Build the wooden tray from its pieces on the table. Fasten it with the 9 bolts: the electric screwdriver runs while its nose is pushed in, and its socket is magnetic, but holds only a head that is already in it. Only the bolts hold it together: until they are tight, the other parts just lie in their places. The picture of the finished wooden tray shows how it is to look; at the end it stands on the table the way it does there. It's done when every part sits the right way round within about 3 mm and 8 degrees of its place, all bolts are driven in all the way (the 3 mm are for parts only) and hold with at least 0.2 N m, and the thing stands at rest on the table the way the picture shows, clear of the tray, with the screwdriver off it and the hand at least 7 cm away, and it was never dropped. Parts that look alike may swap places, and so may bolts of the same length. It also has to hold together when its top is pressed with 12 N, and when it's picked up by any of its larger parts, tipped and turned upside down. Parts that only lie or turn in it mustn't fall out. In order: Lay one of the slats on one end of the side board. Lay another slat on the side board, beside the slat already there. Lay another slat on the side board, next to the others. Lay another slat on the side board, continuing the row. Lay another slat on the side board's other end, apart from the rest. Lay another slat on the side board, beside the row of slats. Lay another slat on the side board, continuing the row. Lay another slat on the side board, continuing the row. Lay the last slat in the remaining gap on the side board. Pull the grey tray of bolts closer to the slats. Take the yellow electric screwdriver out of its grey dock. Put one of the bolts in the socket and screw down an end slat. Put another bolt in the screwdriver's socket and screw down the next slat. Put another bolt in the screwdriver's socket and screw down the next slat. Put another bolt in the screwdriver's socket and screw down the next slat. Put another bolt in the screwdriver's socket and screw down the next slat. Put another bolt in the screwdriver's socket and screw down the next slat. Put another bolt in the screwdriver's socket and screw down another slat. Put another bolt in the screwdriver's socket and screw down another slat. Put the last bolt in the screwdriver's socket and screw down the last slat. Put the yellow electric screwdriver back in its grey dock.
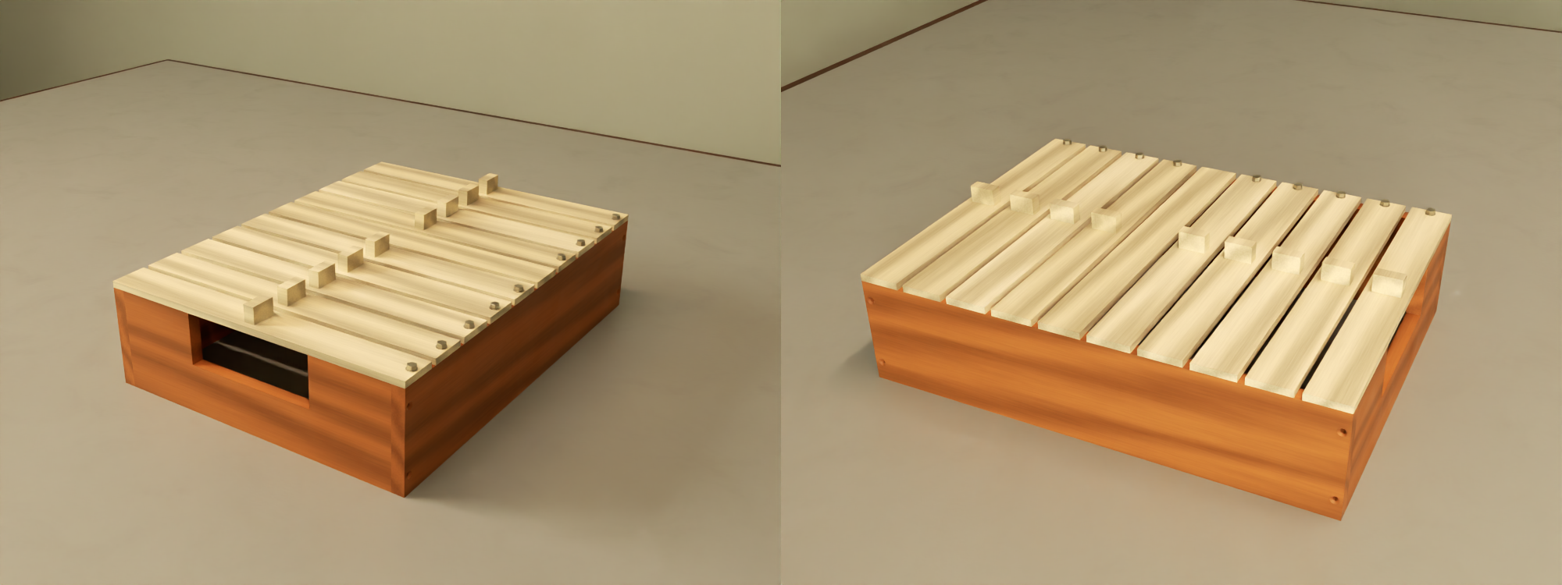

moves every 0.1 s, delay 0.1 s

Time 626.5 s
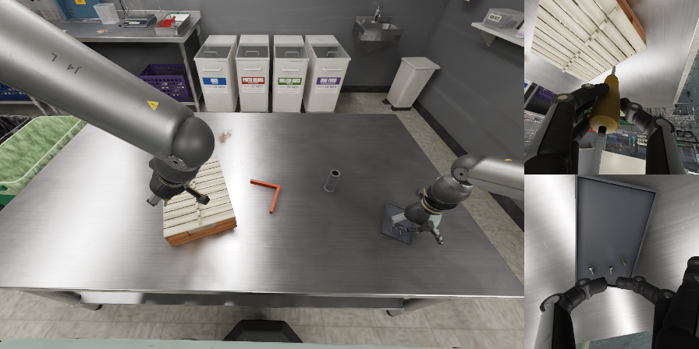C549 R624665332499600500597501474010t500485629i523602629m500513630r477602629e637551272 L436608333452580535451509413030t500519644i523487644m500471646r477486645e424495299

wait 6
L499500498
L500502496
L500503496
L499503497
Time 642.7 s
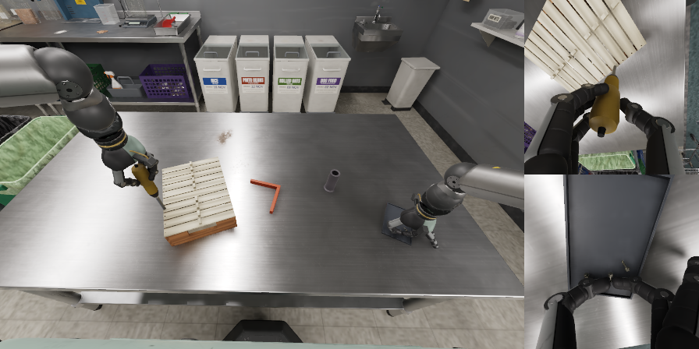C549 R624672332499600500597501474000t500490629i523602629m500507630r477602629e636554274 L414609345492599513456508411030t500519643i523487644m500471646r477486645e375516280

Rt500504500
Rt500501499m500497498r500499501
Rt500503497i500496504m500494496r500495504
Rt500504496i500494505m500491494r500494505
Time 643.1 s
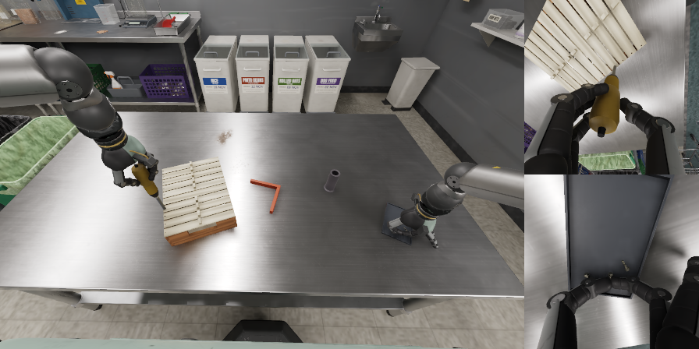C549 R624672332499600500597501474000t500492629i523602630m500506631r477602630e636554274 L414609345493599513456508411030t500519643i523487644m500471646r477486645e375516280

R500499500i500494505r500494505
R500498500t500505497i500494505m500491495r500494505
R500496500i500494505r500494505 L499502498
R499494500i500494505r500493505 L499500498
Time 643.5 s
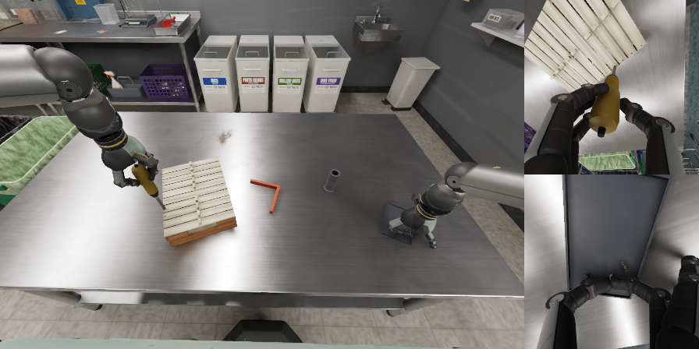C549 R624671332500600500597500474000t500491629i523596635m500505630r477596635e636553274 L414609345492599513456508411030t500519643i523487644m500471646r477486645e375516280

R499493500i500494504r500493504 L496499494502500499500
R498492499r500494504 L491500486508500496500
R495490497500504500500i500497502r500493504 L487503477513500494500
R487487493500512501500i500496503r500493504 L486505472516500492500e458552443
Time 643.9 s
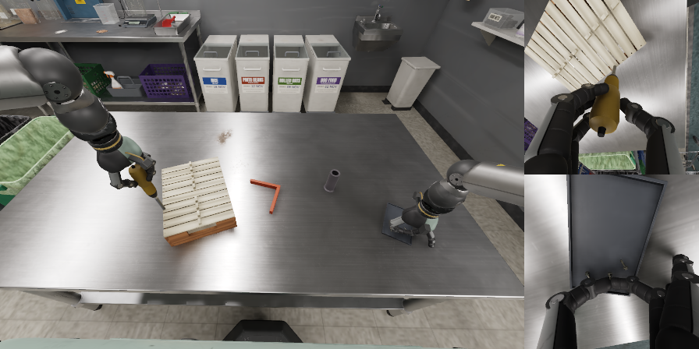C549 R623669331499600500596501474000t500491629i523589640m500505630r477588640e636552272 L412608341496598520456516412030t500519644i523487644m500471646r477486645e366522268

R478486491499520502500r500495502 L485507471517500491500
R468487490498529503500i500499501r500496502 L486508473516500492500
R461488490497536504500i500502499r500497501 L489506477514500493500
R457489491495540505500r500496502 L493500483511500495500e497553452
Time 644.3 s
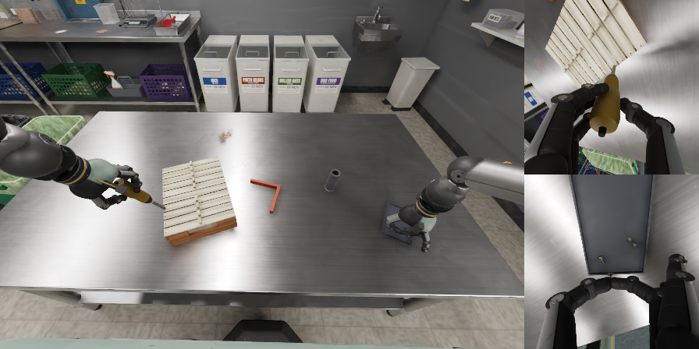C549 R614663328496600499582503442000t500491629i523587642m500505630r477581644e638552270 L407611331508590542460542418030t500519644i523487644m500471646r477486645e355552241

R454488493494543505500e496500508 L495494488508500497500e501531468
R452487495494545504500 L498492494
R453487494492545504500 L502494497501501500500
R454485498492544504500 L508487504502506499500e499492502
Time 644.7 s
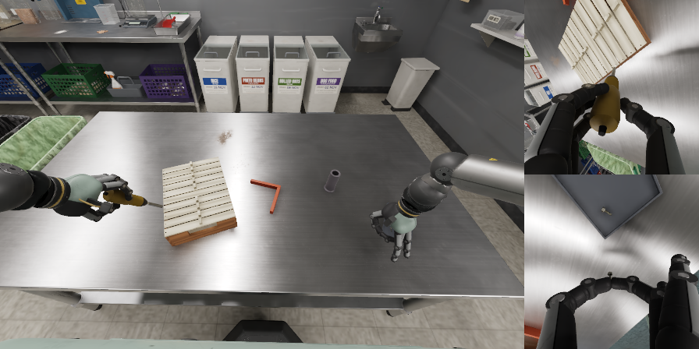C549 R593657325488599496530500405000t500491629i523589640m500505630r477578645e637552273 L405609327512586550462551423030t500519644i523487644m500471646r477487645e355560233

R454487500491544504500 L514489504502511498500
R453485503490545503500 L520491506504517498500
R453485505489545503500 L526494509506522497500
R453485508488544503500e484500523 L530495511507524496500
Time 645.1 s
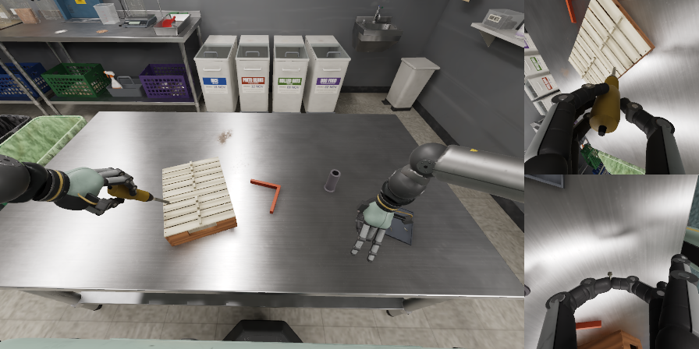C549 R573652326480598493466486407000t500491629i523589640m500505630r477577645e632554281 L412606330524583551448555434030t500519644i523487644m500471646r477487645e355558234

R454485510487543503500 L532495512509525496500
R453485511486544503500 L535495511512527496500
R454486511485543502500 L535496510513527495500
R455485513485542501500 L536494510514527494500
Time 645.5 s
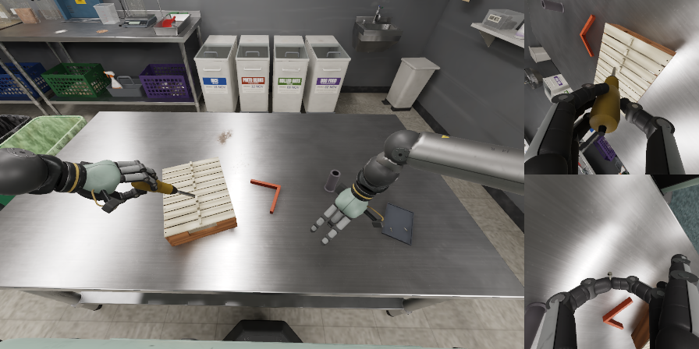C549 R552646330471595490419470450000t500491629i523589640m500505630r477577645e624555291 L427605335547574548432565466030t500519644i523487644m500471646r477487645e355556237

R456484515484542501500e477504524 L536494511516527494500
R458485517483542501500 L535496511517524494500e501488520
R458485519482542501500 L534496511518522494500
R457485523481541501500 L533494511519521494500e504485527
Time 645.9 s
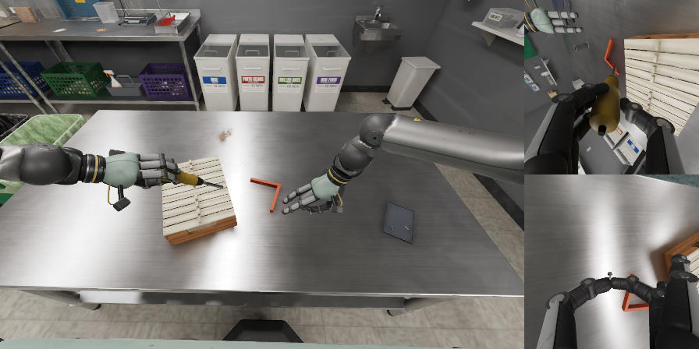C549 R533638338463592488408465516000t500491629i523589640m500505630r477577645e613555301 L443602340569559541432573508030t500519644i523487644m500471646r477487645e355550245

R458489524480540501500 L531498510517519494500r500506498
R460486527480540500500 L529498509515515494500e506499528
R463487528479539500500 L526499507512511494500
R469490526481535499500 L520502504507507496500
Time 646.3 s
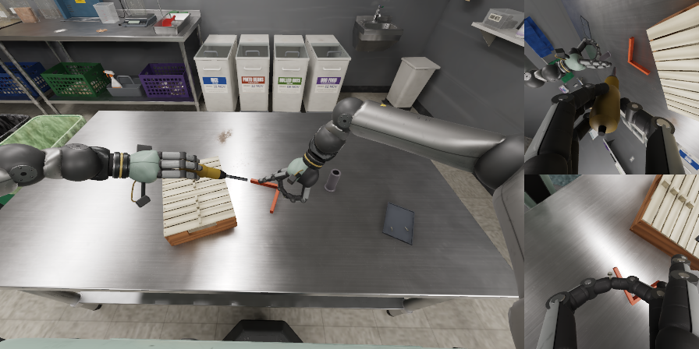C549 R514632349455588485436479574000t500491629i523589640m500505630r477577645e599559310 L456601344583545534444572541030t500519644i523487644m500471646r477486645e358547256

R474490524483530499500 L515502503504503498500
R483493517488521500500 L511502501502501499500
R492496509494511500500 L507501500
R498498503498505500500 L505500499
